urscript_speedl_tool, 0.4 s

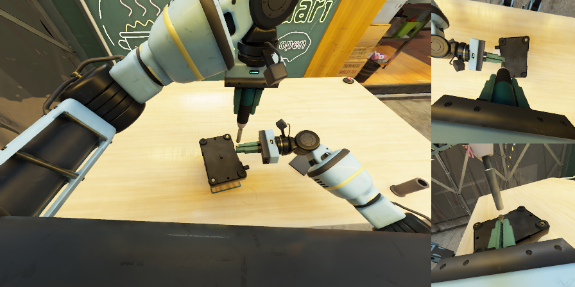R 83 415 292, -98 20 4, 4 0 100, 4. L 75 241 296, 0 100 0, -100 0 4, 31. Base. Camera 578, 0 80 60, 100 0 0

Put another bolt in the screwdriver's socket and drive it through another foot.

speedl(in_tool([0.000, 0.000, 0.000, 0.00, 0.00, 0.00]), a=5) # right
rq_move(255) # right
speedl(in_tool([0.006, 0.003, 0.016, 0.00, 0.00, 0.00]), a=5) # left
rq_move(255) # left
set_base([0.000, 0.000, 0.000])
